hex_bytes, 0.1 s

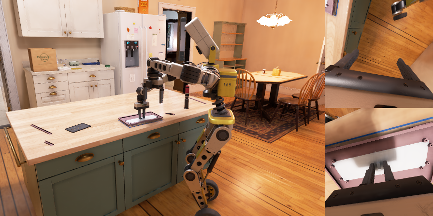R -149 591 1644, 1 100 -1, -81 0 -58, 24. L -47 338 1252, 0 100 0, 77 0 -63, 110. Base. Camera 620, 1 30 95, 100 -2 0

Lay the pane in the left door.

7FB8057FB800800800C8C800800800800800800000800800800
